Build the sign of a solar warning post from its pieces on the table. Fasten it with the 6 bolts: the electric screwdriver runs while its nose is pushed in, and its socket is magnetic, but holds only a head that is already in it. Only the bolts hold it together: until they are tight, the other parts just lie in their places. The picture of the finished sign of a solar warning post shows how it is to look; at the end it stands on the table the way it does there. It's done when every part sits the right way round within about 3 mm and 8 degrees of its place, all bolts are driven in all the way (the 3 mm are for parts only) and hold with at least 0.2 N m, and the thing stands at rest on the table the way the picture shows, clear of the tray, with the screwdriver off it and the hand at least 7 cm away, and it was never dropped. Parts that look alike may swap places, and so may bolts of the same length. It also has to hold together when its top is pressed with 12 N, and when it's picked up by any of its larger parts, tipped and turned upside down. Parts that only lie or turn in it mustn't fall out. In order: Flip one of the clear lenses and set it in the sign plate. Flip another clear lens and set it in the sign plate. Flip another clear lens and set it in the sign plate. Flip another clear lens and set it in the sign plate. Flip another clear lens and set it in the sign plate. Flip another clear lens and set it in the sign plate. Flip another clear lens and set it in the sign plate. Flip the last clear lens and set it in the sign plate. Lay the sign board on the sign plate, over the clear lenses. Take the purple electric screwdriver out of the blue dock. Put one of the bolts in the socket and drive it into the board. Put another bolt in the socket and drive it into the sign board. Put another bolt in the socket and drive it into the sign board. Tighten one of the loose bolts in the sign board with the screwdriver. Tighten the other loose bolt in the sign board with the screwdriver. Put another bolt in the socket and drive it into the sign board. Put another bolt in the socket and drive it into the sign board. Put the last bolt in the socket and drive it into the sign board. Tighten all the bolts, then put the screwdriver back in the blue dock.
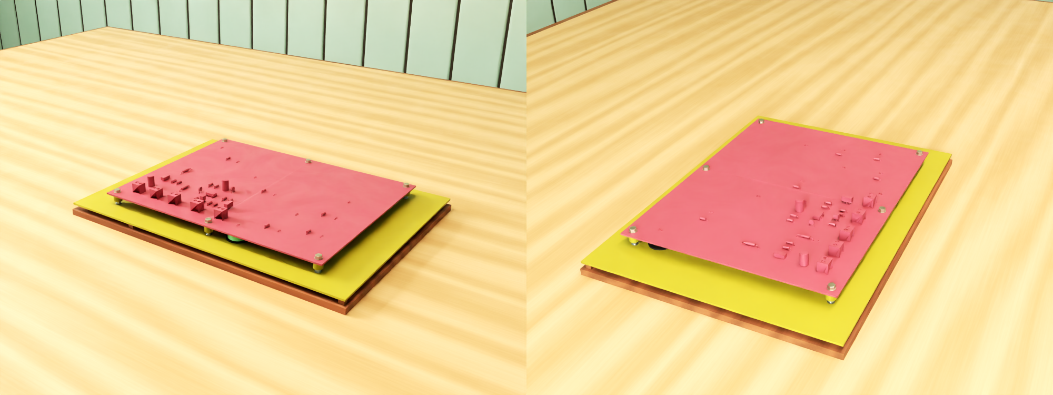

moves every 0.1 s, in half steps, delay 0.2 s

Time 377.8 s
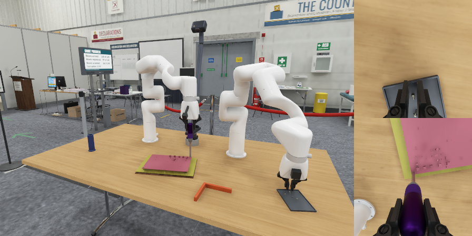C513 R519587548501600500407501536031e455499631 L625632466507597525596501471013e593509532

L499506496
L499504496
hold
L498504498
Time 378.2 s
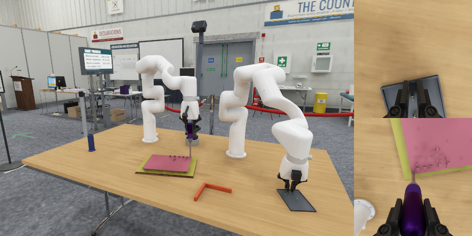C513 R519587548501600500407501536031e455499631 L625633465507597525596501471013e593510530

L500504498
L500504498
R500498500500500500500 L500500500
hold
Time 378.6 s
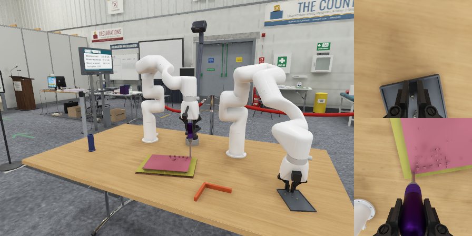C513 R519587548501600500407501536031e455499631 L625633464507597525596501471012e593510530

hold
hold
hold
hold
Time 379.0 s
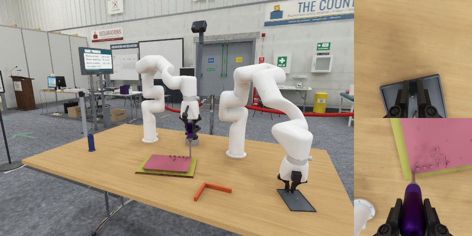C513 R519586548501600500407501536031e455499631 L625633465507597525596501471013e593510530

hold
hold
hold
hold
L500500500500500500488
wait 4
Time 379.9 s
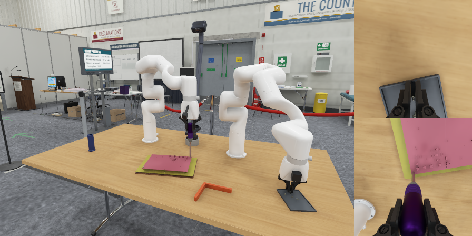C513 R519586548501600500407501536031e455499631 L625633465507597525596501471007e593510530

hold
hold
hold
hold
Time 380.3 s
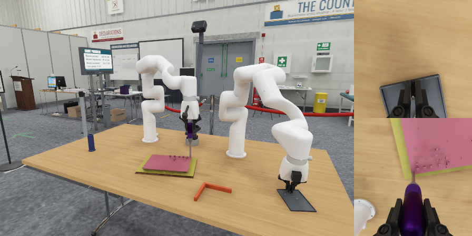C513 R519586548501600500407501536031e455499631 L625633465507597525596501471006e593510530

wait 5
L500498498
L502498498500496500500
L504498499500490500500
L510500500500480500500
L516500499500470500500
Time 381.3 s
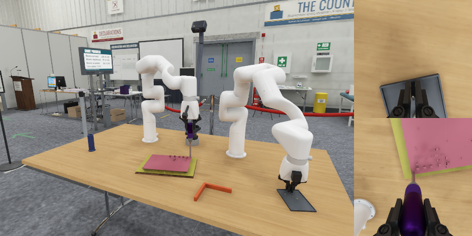C513 R519586548501600500407501536031e455499631 L625633464507597525596500472006e593510530

L520500497500468500500
L516500497500474500500
L508500499500484500500
hold
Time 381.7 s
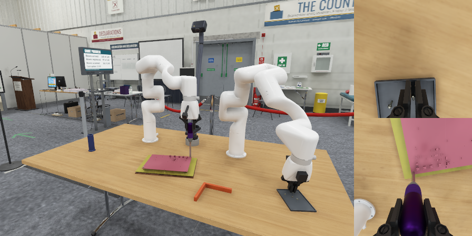C513 R519586548501600500407501536031e455499631 L628633464502597526600500491006e594511528

L502500500500498500514
L502500500500500500505
hold
hold
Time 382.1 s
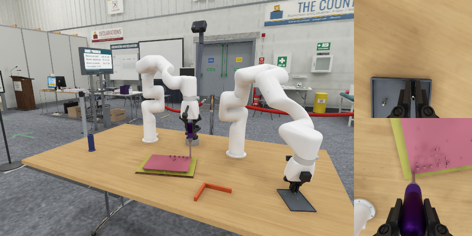C513 R519586548501600500407501536031e455499631 L629633464501597526600500496007e594512528

hold
hold
hold
L500498500
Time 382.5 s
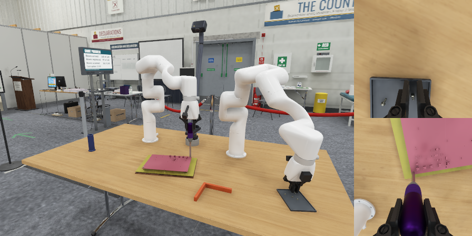C513 R519586548501600500407501536031e455499631 L629633464501597526600500496011e595512528

L500492498498500500500
L499486496494500501500
L498484490484500501500
L497490484474500501500
L498496478466500502500
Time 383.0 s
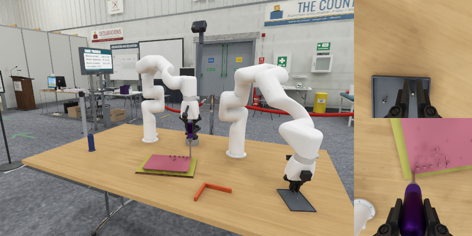C513 R519586548501600500407501536031e455499631 L629631463500597523600501496011e595510530

L498500474462500503500
L501502480466500502500
L500500486472500501500
L501500494482498501500
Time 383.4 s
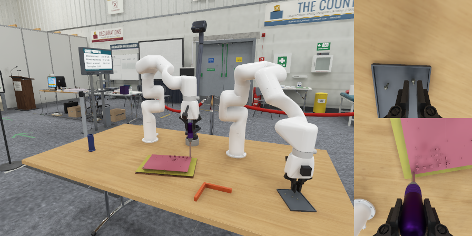C513 R519586548501600500407501536031e455499631 L628630458499600498600501496011e596506536

L499500496
hold
hold
hold
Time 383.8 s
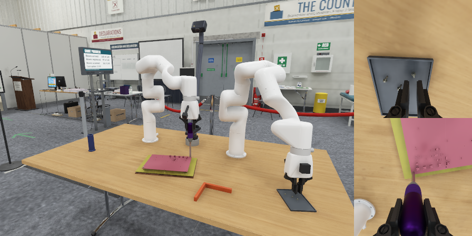C513 R519586548501600500407501536031e455499631 L628630457499599490600501497011e597505538

hold
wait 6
L501502504500496498500
L501506506500490498500
L500508510500486500500
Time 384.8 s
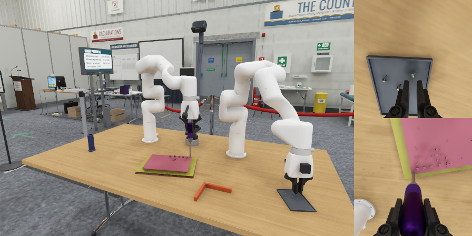C513 R519586548501600500407501536031e455499631 L629631458500599490600500499011e596505538

L501508508500486500500
L500508500500492500500
L499508494
L499508494
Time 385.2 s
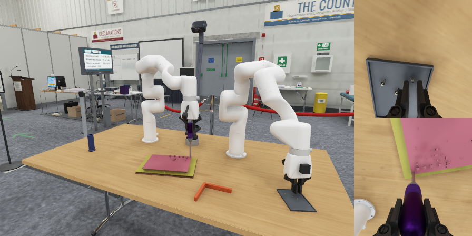C513 R519586548501600500407501536031e455499631 L629632459500599490600500506011e596506537

L501506494
hold
L502504498
L499502496
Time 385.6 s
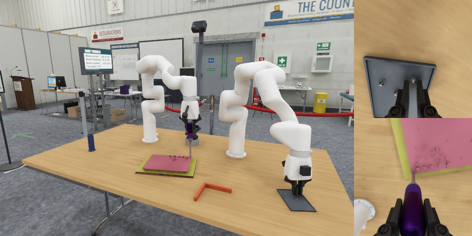C513 R519586548501600500407501536031e455499631 L629633457500599490600500506011e596506536

L497504496
L499502496
L499504496
R500498500 L500500500
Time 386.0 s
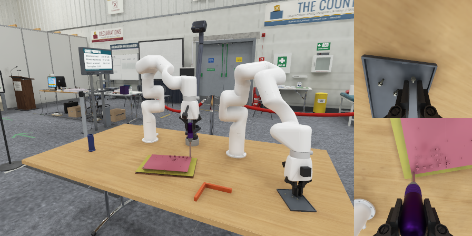C513 R519586548501600500407501536031e455499631 L629634457500599490600500506011e596507535

hold
hold
hold
hold
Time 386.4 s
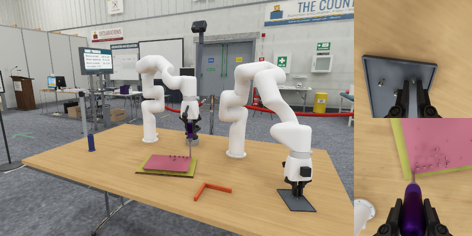C513 R519586548501600500407501536031e455499631 L629634457500599490600500506011e596507535

hold
hold
hold
hold
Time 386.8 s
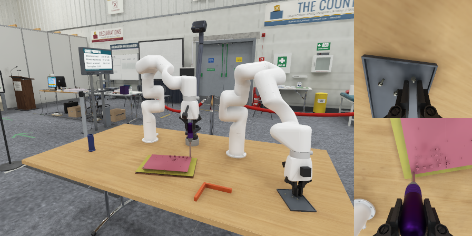C513 R519586548501600500407501536031e455499631 L629634457500599490600500506011e596507535

hold
hold
R500494500 L502502502
R500488500 L503502504500500500494
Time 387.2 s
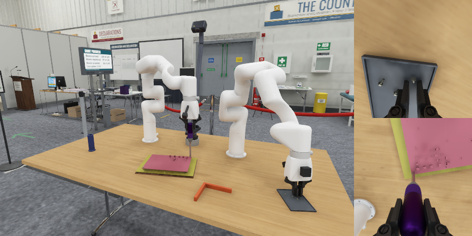C513 R519586548501600500407501536031e455499631 L629634457500599490600500506011e596507535

R500480500 L503498506500500500494
R500472498 L503504504500498500489
R500474500
R500474498 L498504500500500500500
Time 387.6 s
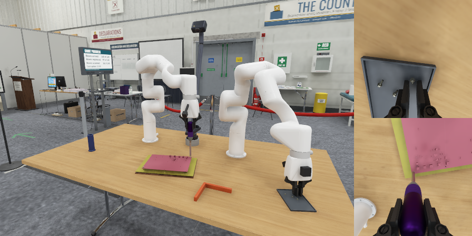C513 R519583548501600500407501536031e455499632 L629634458500599490600500507003e596507535

R500476500 L498502500
R500482500
hold
hold
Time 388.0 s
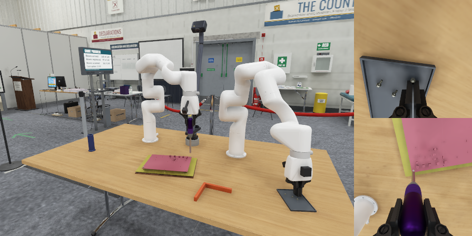C513 R519579548501600500407501536031e455499632 L629634457501599490600500507002e596507535

hold
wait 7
R500496498
R493490495 L500496502
R484484491 L498488502500502500500
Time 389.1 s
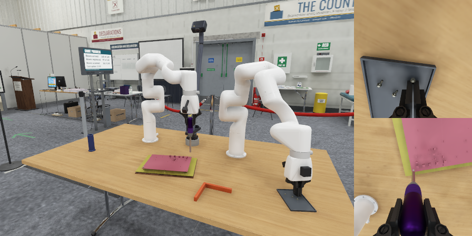C513 R519579548501600500407501536031e455499632 L629634457501599490600500507002e596507535

R469476483 L494478503500510502500
R457468477 L485470505500520502500
R442460469 L472464513503532504500
R431454463 L459462519503546506500
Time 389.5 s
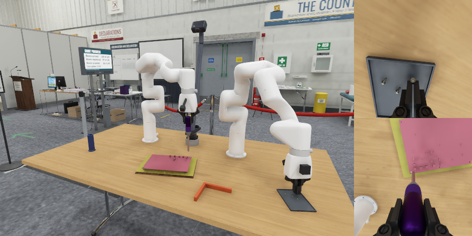C513 R513574545501600500407501536031e454498633 L628630458499599490600501500002e596505539

R418454457 L450464525504562510500
R415454456 L443472532504574511500
R422462463 L436472531502580514500
R436470470 L433474534500580514500
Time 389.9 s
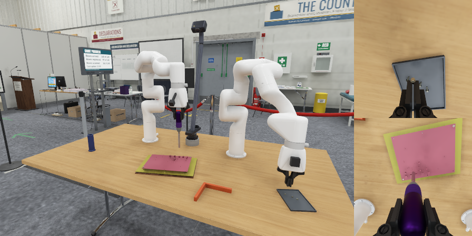C513 R498565537501600500407501536031e452498634 L618623463490599494591506460002e597501547

R453482478500500502500 L429472535497582517500
R467488483 L429472537495582517500
R482498491 L431474534491580520500
R493502495 L429480537489580520500
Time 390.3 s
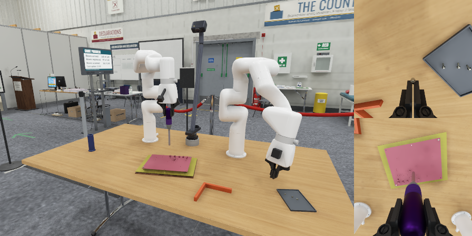C513 R487561532501600500407501536031e451498632 L602617471477597502547513413002e596499555

L431486536487578520500
L429488537486578523500
L430496539484578525500
L430498539480578526500
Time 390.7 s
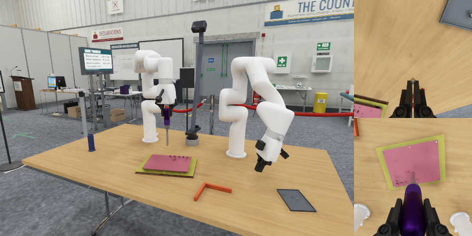C513 R486562531501600500407500536031e451498632 L588614479465593508492506400002e596498561

L432500538478576526500
L434498538475574529500
L432498538473572531500
L431498536471570531500
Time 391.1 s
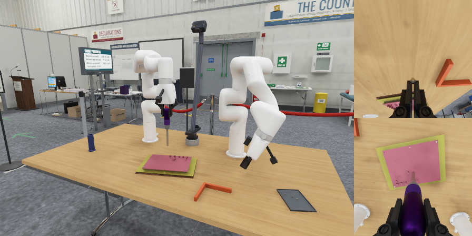C513 R486562531501600500407501536031e451498632 L575614486456588514447487416002e595497563

L429498535469570532500
L427500537467570534500
L427500537465568534500
L430498539463566535500
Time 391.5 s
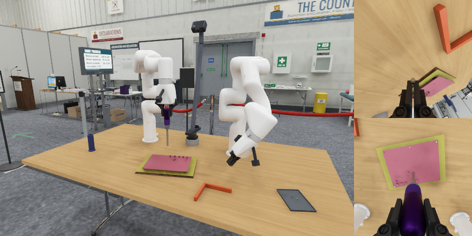C513 R486562531501600500407501536031e451498632 L559614494444580521420454462002e594497564

L428498539460564537500
L431498536458562540500
L431500536458560540500
L430502539456558540500
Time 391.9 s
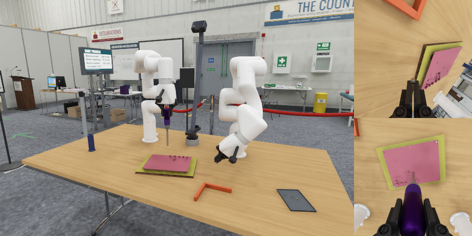C513 R486562531501600500407501536031e451498632 L544613501435571527430430514002e593497563

L429502537454554540500
L429500537455552542500
L428502539451552545500
L428506541449550545500
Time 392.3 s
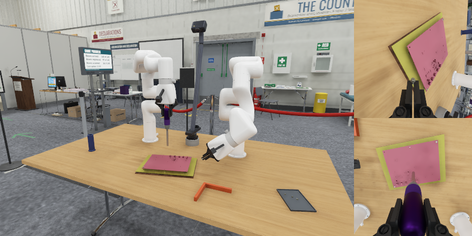C513 R486562531501600500407501536031e451498632 L531613508428562532460426554002e591498560

L432510538447546546500
L430512539447544546500
L433512534447540546500
L430510539445540548500
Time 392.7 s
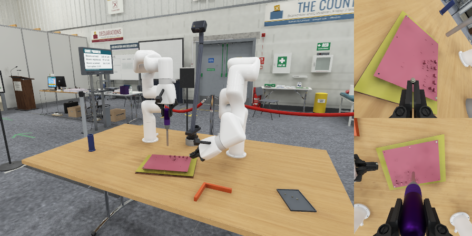C513 R486562531501600500407501536031e451498632 L515615517421549537510451587002e586499555

L435510536451534543500
L433510536458528538500
L434508532466520528500
L438504531477512520500
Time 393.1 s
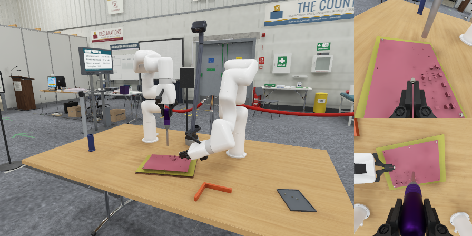C513 R486562531501600500407501536031e451498632 L503617523418540540538485591002e580502548

L446500528486506513500
L459500521495502505500
L471498511
L481498509
